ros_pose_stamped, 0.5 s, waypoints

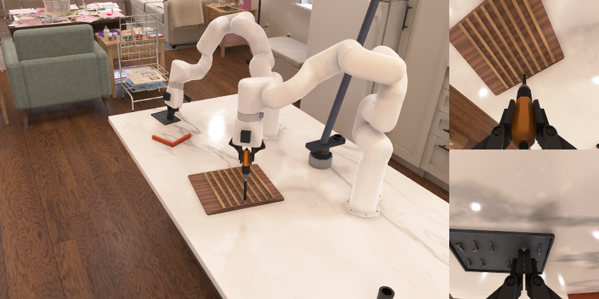R 428 -682 790, 22 3 -97, -21 98 -2, 3. L 446 115 969, -1 1 -100, -78 63 1, 27. Camera 1141 1252 1740, -41 -77 -49, -89 46 2
right_pose: {position: {x: 0.4284, y: -0.6816, z: 0.7905}, orientation: {x: -0.108, y: 0.988, z: 0.004, w: 0.113}}
right_gripper: {position: 0.0025}
left_pose: {position: {x: 0.4460, y: 0.1151, z: 0.9688}, orientation: {x: 0.431, y: -0.902, z: -0.005, w: 0.001}}
left_gripper: {position: 0.0266}

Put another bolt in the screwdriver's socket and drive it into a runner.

right_pose: {position: {x: 0.4287, y: -0.6822, z: 0.7900}, orientation: {x: -0.108, y: 0.988, z: 0.002, w: 0.114}}
right_gripper: {position: 0.0000}
left_pose: {position: {x: 0.4417, y: 0.1176, z: 0.9585}, orientation: {x: 0.431, y: -0.902, z: -0.003, w: -0.001}}
left_gripper: {position: 0.0011}
